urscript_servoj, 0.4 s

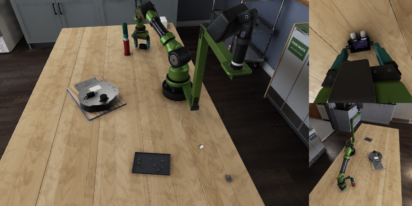R joints 55 54 -29 74 6 61 15, 148 -528 25, -7 -12 -99, -89 46 0, 84. Camera 250 957 765, -9 -75 -65, -99 13 0
servoj([0.9589, 0.9369, -0.5096, 1.2945, 0.1051, 1.0666, 0.2673])
rq_move(27)

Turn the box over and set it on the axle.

servoj([0.9614, 0.9524, -0.5040, 1.2964, 0.1166, 1.0458, 0.2729])
